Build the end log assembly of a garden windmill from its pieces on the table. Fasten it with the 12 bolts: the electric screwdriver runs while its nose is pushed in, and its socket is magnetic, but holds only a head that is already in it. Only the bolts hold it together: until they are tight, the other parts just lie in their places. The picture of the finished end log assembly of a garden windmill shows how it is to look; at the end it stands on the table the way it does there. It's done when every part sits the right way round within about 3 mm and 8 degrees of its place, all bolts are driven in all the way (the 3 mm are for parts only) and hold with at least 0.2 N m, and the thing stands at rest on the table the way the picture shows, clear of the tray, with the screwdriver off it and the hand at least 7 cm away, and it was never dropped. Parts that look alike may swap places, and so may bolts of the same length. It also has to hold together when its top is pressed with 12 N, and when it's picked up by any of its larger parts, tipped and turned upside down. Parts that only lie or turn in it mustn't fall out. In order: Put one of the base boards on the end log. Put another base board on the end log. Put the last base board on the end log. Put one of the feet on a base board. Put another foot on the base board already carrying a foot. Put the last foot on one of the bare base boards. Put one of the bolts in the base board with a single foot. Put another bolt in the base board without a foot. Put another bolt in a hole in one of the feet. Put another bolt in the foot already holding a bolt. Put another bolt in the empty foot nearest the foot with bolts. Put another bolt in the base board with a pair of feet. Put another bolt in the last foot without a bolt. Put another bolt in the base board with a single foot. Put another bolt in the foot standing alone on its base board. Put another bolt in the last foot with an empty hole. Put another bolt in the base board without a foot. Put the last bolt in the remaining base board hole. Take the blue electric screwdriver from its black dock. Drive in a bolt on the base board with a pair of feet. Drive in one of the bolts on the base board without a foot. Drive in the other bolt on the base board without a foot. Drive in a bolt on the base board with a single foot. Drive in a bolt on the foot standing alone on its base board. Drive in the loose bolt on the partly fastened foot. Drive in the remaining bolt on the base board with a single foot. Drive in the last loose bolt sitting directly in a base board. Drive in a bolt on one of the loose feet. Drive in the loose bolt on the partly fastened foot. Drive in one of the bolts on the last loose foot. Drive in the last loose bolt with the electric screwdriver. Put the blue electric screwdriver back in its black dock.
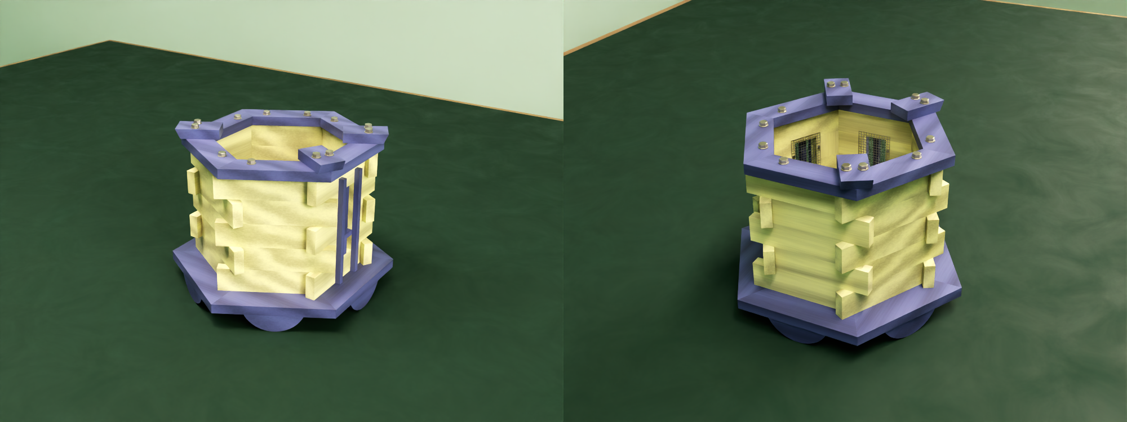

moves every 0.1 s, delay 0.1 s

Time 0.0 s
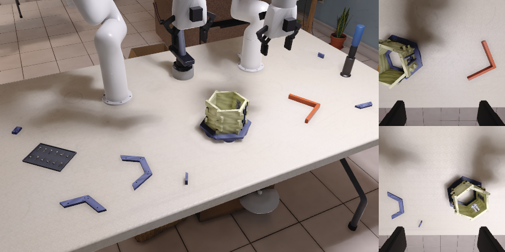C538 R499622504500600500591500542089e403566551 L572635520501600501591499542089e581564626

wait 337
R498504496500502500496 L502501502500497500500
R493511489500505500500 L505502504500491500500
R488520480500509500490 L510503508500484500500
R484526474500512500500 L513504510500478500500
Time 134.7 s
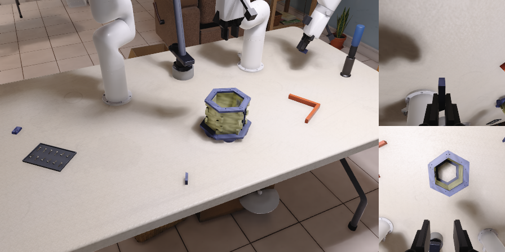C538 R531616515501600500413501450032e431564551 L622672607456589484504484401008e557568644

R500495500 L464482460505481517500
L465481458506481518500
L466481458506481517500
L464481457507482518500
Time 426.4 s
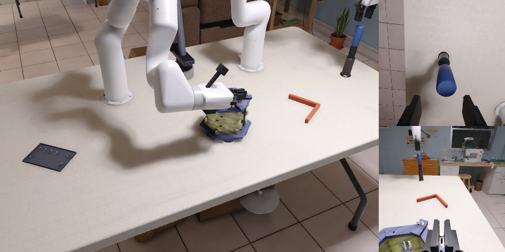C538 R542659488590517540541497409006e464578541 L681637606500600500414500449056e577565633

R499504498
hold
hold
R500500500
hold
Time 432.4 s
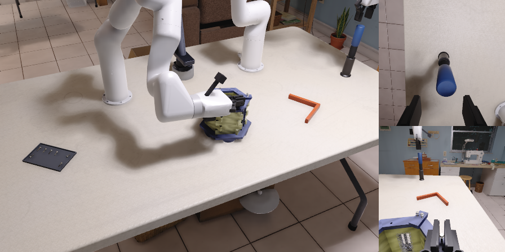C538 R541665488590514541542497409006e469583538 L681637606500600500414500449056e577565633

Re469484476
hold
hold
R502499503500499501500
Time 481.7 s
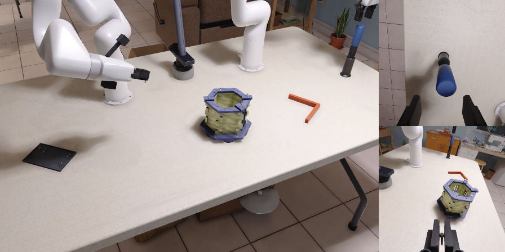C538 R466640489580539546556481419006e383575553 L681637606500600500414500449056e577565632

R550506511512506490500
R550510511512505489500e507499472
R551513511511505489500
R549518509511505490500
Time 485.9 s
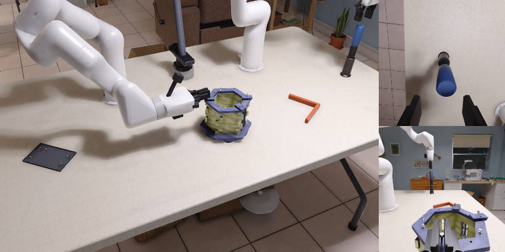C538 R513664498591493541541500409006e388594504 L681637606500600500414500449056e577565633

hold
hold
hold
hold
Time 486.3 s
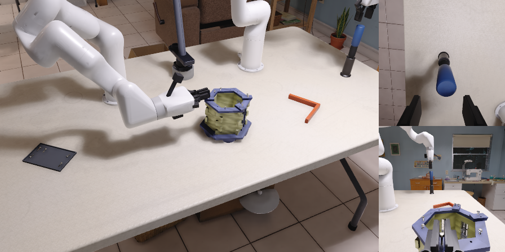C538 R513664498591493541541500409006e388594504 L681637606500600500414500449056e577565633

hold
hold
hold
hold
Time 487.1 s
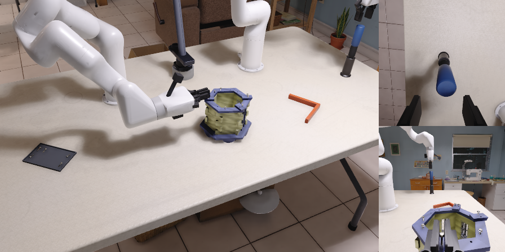C538 R513664498591493541541500409006e388594504 L681637606500600500414500449056e577565633

hold
hold
hold
hold
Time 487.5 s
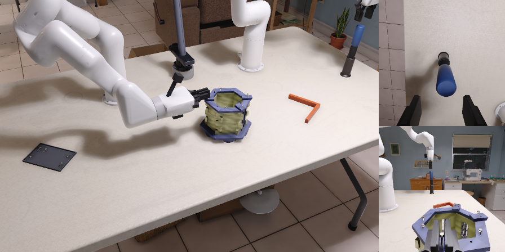C538 R513664498591493541541500409006e388594504 L681637606500600500414500449056e577565633

R500501501
hold
hold
R500501501
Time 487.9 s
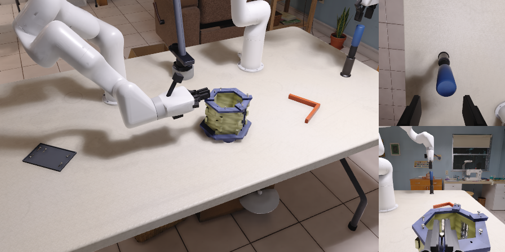C538 R513664499591492541541500409006e387594504 L681637606500600500414500449056e577565633

hold
hold
hold
hold
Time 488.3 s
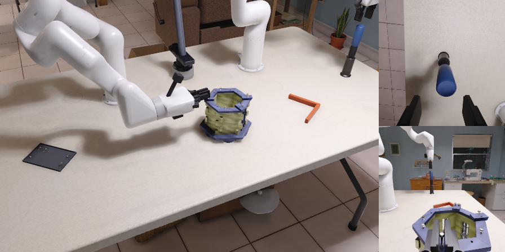C538 R513664499591493541541500409006e387594504 L681637606500600500414500449056e577565633

R500501500
hold
R500501500
R500501500
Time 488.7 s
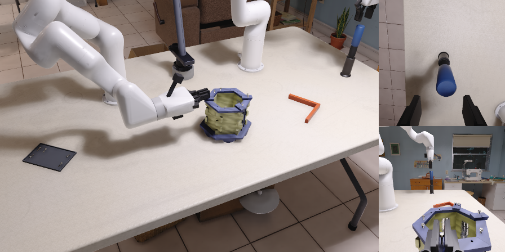C538 R513665499591493541541500409006e388595504 L681637606500600500414500449056e577565633

hold
hold
hold
hold
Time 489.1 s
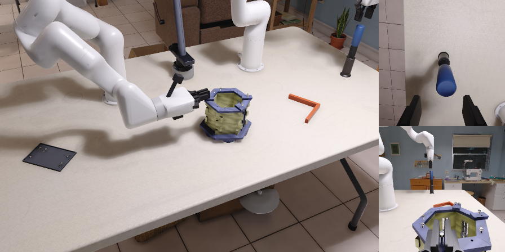C538 R513665499591493541541500409006e388595504 L681637606500600500414500449056e577565633

Re462542498
hold
hold
R502497501499500500500
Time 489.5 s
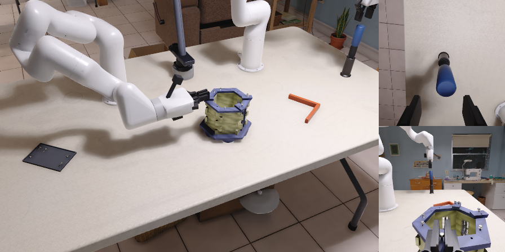C538 R513665499591492541542499409006e378606503 L681637606500600500414500449056e578565632

hold
R500500500
hold
hold
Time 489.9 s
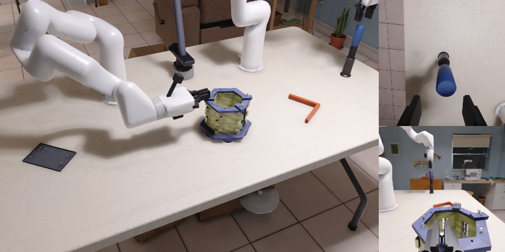C538 R513665499591493541541500409006e378606503 L681637606500600500414500449056e577565632

hold
hold
hold
hold
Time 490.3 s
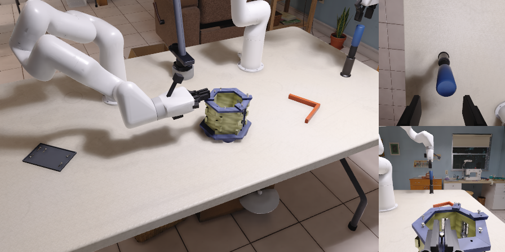C538 R513665499591493541541500409006e378605503 L681637606500600500414500449056e577565633

hold
hold
hold
hold
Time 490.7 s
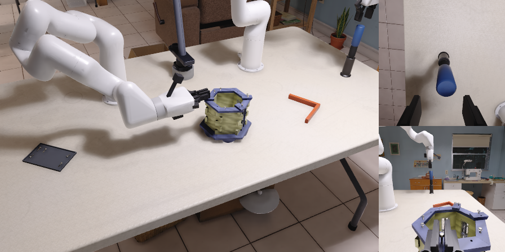C538 R513665499591493541541500409006e378605503 L681637606500600500414500449056e577565633

hold
R500501500
hold
R500501500
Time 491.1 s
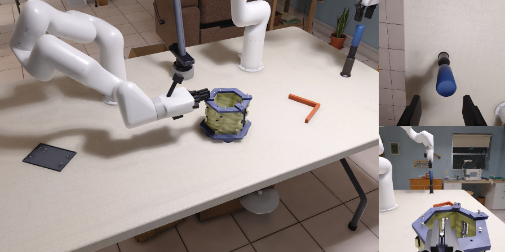C538 R513665499591493541541500409006e378605503 L681637606500600500414500449056e577565633

R500501500
hold
R500502500
hold
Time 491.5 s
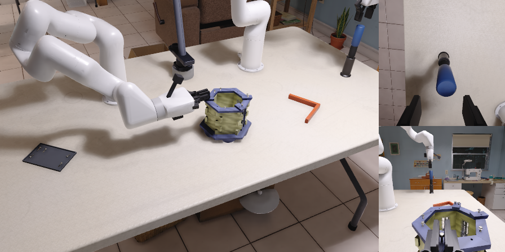C538 R513665499591493541541500409006e378606503 L681637606500600500414500449056e577565633

hold
hold
hold
Re487519501
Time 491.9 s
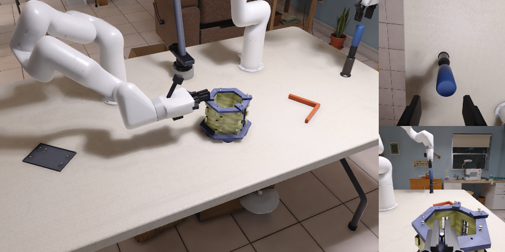C538 R513666499591493541541500409006e378606503 L681637606500600500414500449056e577565633

hold
R499500500
hold
hold
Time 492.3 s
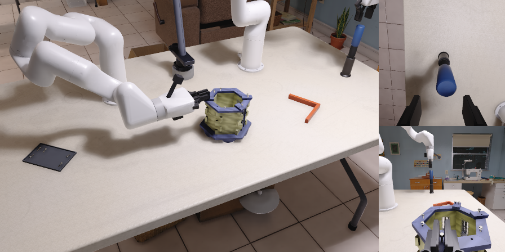C538 R513666499591493541541500409006e375611503 L681637606500600500414500449056e577565632

R500500500
hold
hold
hold
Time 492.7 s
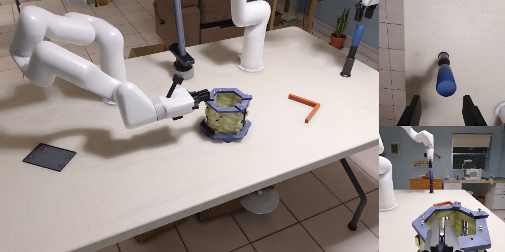C538 R513666499591493541541500409006e375611503 L681637606500600500414500449056e577565633

hold
hold
hold
hold
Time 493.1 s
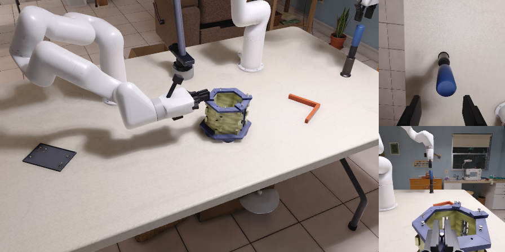C538 R513666499591493541541500409006e375611503 L681637606500600500414500449056e577565633

hold
hold
R500500500500500500515
R500500500500500500506
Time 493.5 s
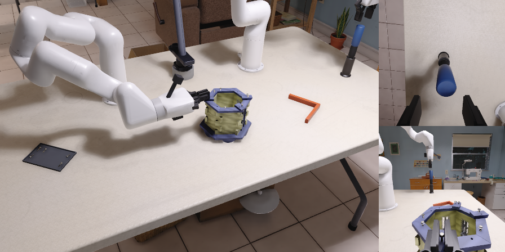C538 R513666499591493541541500409006e375611503 L681637606500600500414500449056e577565633

hold
hold
hold
hold
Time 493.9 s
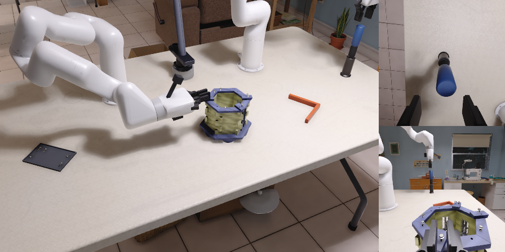C538 R513666499591493541541500409012e375611503 L681637606500600500414500449056e577565633

hold
hold
hold
hold
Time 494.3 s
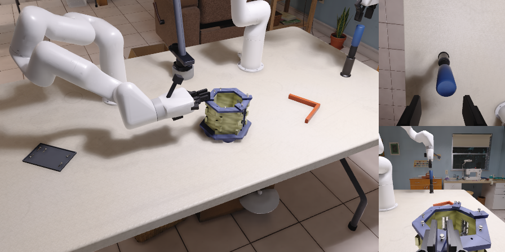C538 R513666499591493541541500409012e375611503 L681637606500600500414500449056e577565633

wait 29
R500494500
R499484500
R493479498498500502500
R481483496495499504500
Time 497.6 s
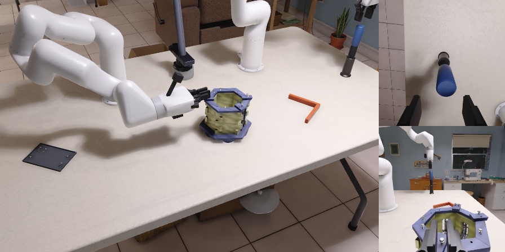C538 R512663499591493541541500409012e374609504 L681637606500600500414500449056e577565633

R468488492492498507500
R457493490489497509500
R451495488488497510500
R448497489488497510500e504466550
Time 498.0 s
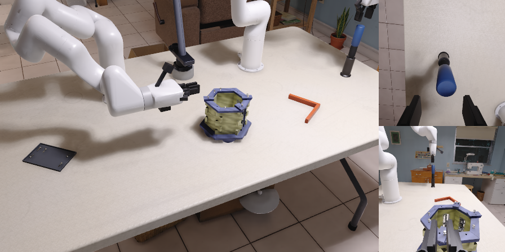C538 R501657496590505542543494410012e371596519 L681637606500600500414500449056e577565633

R448499490488496511500
R448501490488495511500
R446501489488495511500
R446500489489495510500
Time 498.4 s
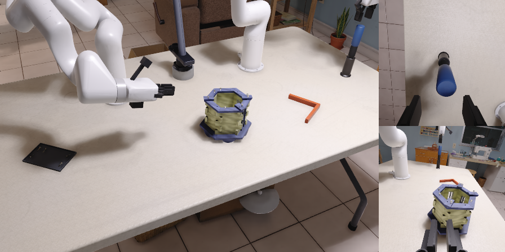C538 R479657491586527543548485413012e373584539 L681637606500600500414500449056e577565633

R444500488488494511503
R444500488488494511500
R446500489489493511500
R446501488489494511497e508493512
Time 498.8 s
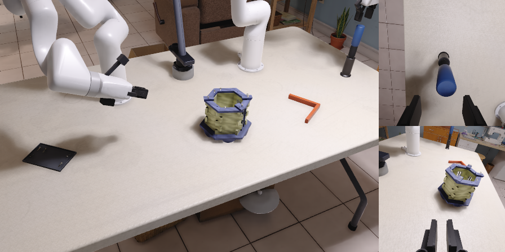C538 R457657487578546542556479420015e376580551 L681637606500600500414500449056e577565633

R449502489489493511500
R448502487488493511500
R448502488489493512500
R448502489490493512500
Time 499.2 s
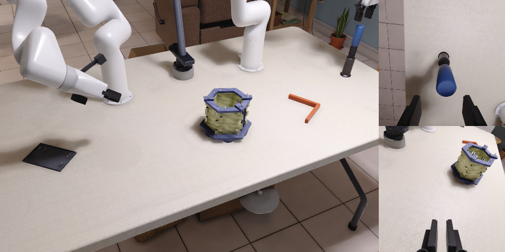C538 R436658482566564539565476428011e378578556 L681637606500600500414500449056e577565633

R448504490490492512500
R451507490490492512500
R452513488490492512500
R452519487491492512500e505496495
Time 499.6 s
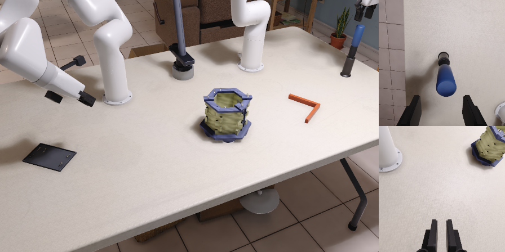C538 R415659478551579534576478439011e379577558 L681637606500600500414500449056e577565633

R456525489492492512500
R458530490491491513500
R459534491491491513500
R460536490491491513500
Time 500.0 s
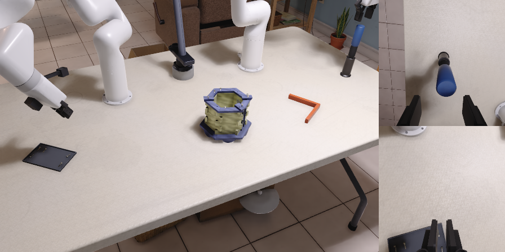C538 R397669473534590529585484450011e381576556 L681637606500600500414500449056e577565632

R462535491491492512500
R464534491492492512500
R469529492493493510500
R477522493494494508500
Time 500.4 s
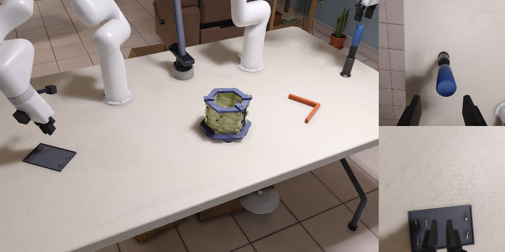C538 R380683469515597521592494462011e379577553 L681637606500600500414500449056e577565632

R484515496495497506500
R494507497497498503500
hold
hold
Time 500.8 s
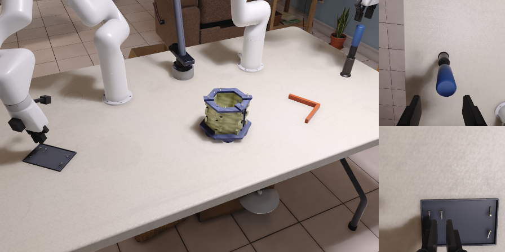C538 R373690468507598516594499467011e378578551 L681637606500600500414500449056e577565632

hold
hold
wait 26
R501505504501499500500
R502511508503499500500
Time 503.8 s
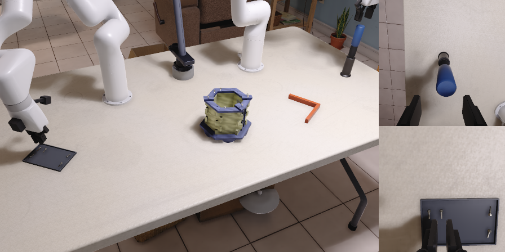C538 R374690467506599516594499467011e378578551 L681637606500600500414500449056e577565633

R503516511504499499500
R503515509503498499500
R502514507e498502495
R502512502
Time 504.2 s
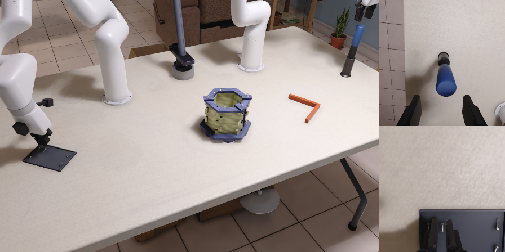C538 R374695471507598520595500469011e376580550 L681637606500600500414500449056e577565632

R500508501
hold
hold
hold
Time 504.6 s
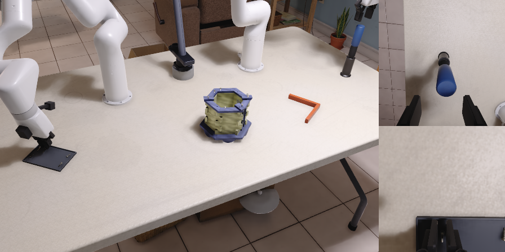C538 R375699472507598520595500470011e376580549 L681637606500600500414500449056e577565632

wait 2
R500501500
R500502500
R500503500
R500503500
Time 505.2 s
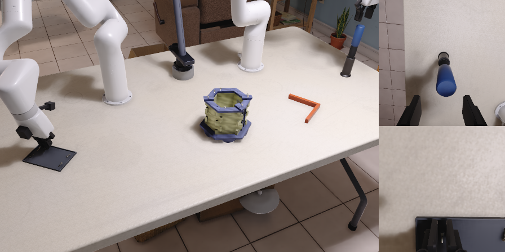C538 R375699472507598520595500470011e375580549 L681637606500600500414500449056e577565633

R500503500
R500503500
R500503500
R500503500
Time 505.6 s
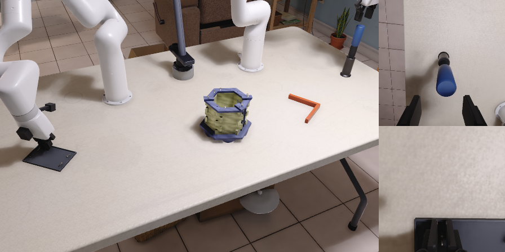C538 R375701472507598520595500470011e375581548 L681637606500600500414500449056e577565633

R500503500
R500500500
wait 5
R500500500500500500489
hold
hold
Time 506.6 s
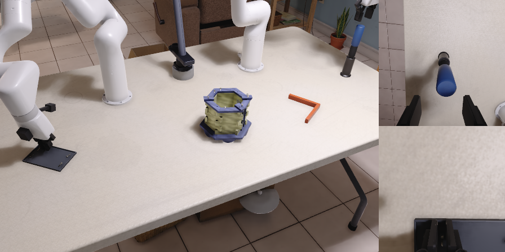C538 R375701472507598520595500470011e374581548 L681637606500600500414500449056e577565633

hold
hold
hold
hold
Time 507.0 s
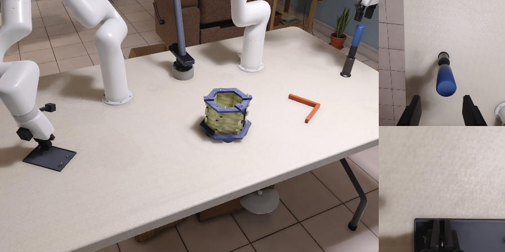C538 R375701472507598520595500470006e374581548 L681637606500600500414500449056e577565633

hold
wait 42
R500494500
R500483500
R505474504501501499500
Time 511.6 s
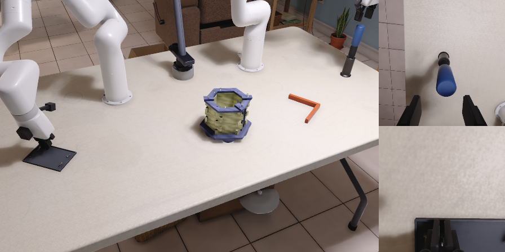C538 R375699472507598520595500470006e375581548 L681637606500600500414500449056e577565633

R513471511504503496500
R522469520506505493500
R527466525507507490500
R531465530507508489500
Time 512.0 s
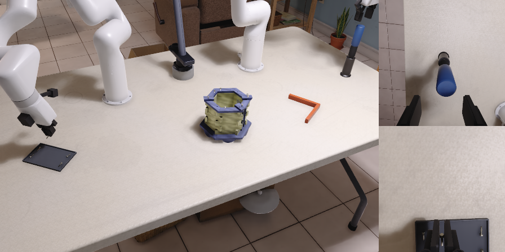C538 R381687478513596524593496465006e381576555 L681637606500600500414500449056e577565633

R532466530508508489500
R533466532508508488500
R532466531508508488500
R531467531509508488500
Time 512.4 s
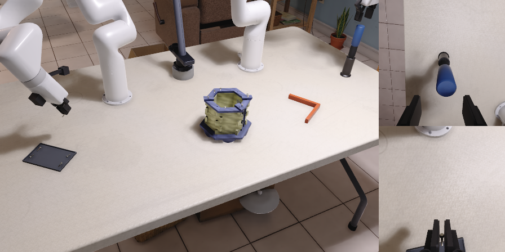C538 R394673490530590530587486454006e384576568 L681637606500600500414500449056e577565633

R533468528509507489500
R535472525509507489500
R540477522509507489500
R544484518509507489500
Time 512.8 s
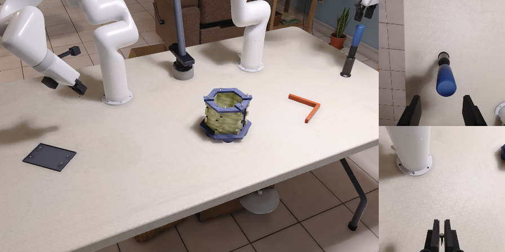C538 R408660501546581536580480443006e384580580 L681637606500600500414500449056e577565633

R548492514509507489500
R551497511509507489500
R554498508509507489500
R555498506509507489500
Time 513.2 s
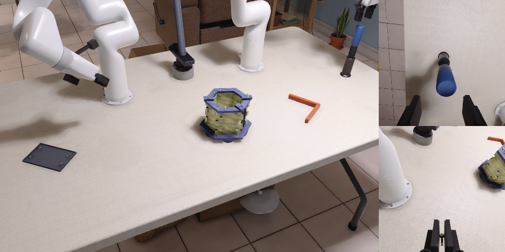C538 R427657506560569541571478433006e384581582 L681637606500600500414500449056e577565633

R553497505509507490500
R555497506510506490500
R555498505510506490500
R558499506510506489500
